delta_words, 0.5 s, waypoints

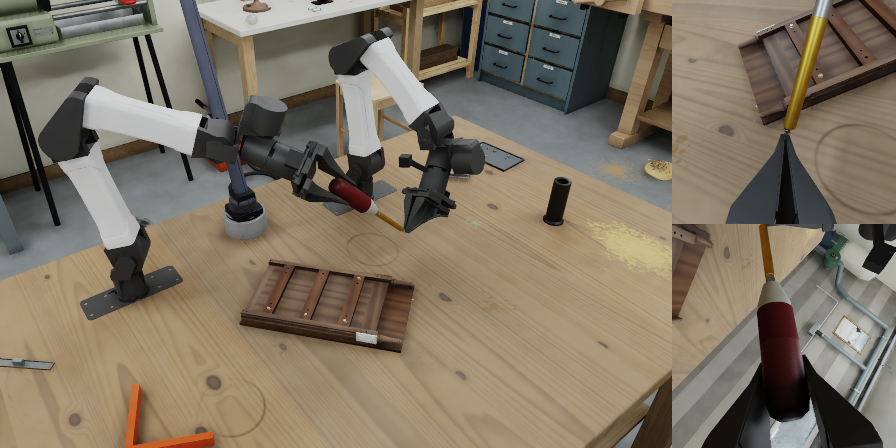R 10 550 882, 92 30 -26, 40 -65 64, 35. L 137 682 954, -30 68 -67, -70 32 64, 2. Camera 782, -1 58 82, 100 2 0

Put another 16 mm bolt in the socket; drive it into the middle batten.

R right 0 tipaway 0 close 5 L left 3 up 1 near 1 tipaway 0 close 2
